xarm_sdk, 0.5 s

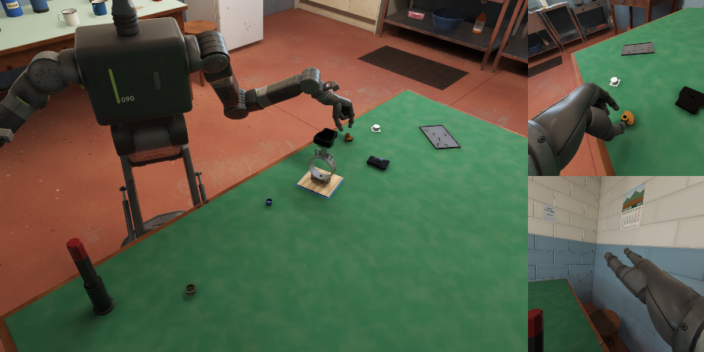R 527 -342 286, 74 31 -59, 67 -41 62, 49, tips 69 88 86, 34 146 93, 6 157 98, -23 147 95, -49 121 85. L 99 685 52, 41 11 -91, 25 -97 -1, 15, tips 15 -26 124, 16 -68 126, 6 -44 75, -10 -40 66, -21 -39 60. Base. Camera 1164 9 835, -73 25 -64, 32 95 0
right.set_servo_cartesian([527.3, -341.6, 286.0, 133.6, -30.7, 86.6])
right.set_gripper_position(431)
right.move_thumb(69.0, 88.0, 86.1)
right.move_index(34.3, 146.4, 92.8)
right.move_middle(5.9, 156.9, 97.9)
right.move_ring(-22.9, 146.9, 94.9)
right.move_little(-48.5, 121.4, 85.3)
left.set_servo_cartesian([99.5, 684.7, 51.6, -179.6, -24.9, 14.4])
left.set_gripper_position(132)
left.move_thumb(15.3, -25.8, 124.3)
left.move_index(15.5, -67.9, 125.5)
left.move_middle(6.4, -43.7, 74.7)
left.move_ring(-9.8, -40.1, 66.3)
left.move_little(-21.4, -39.0, 59.7)
base.move(0.0, 0.0, 0.0)

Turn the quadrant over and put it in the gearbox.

right.set_servo_cartesian([527.2, -341.7, 286.0, 133.6, -30.7, 86.5])
right.set_gripper_position(429)
right.move_thumb(69.0, 88.0, 85.9)
right.move_index(34.3, 146.4, 92.9)
right.move_middle(5.8, 157.0, 97.8)
right.move_ring(-22.5, 147.9, 93.0)
right.move_little(-49.2, 123.3, 82.5)
left.set_servo_cartesian([108.6, 689.2, 28.3, -180.1, -24.7, 14.6])
left.move_thumb(14.9, -26.0, 124.8)
left.move_index(15.4, -68.2, 125.6)
left.move_little(-21.1, -39.1, 58.9)
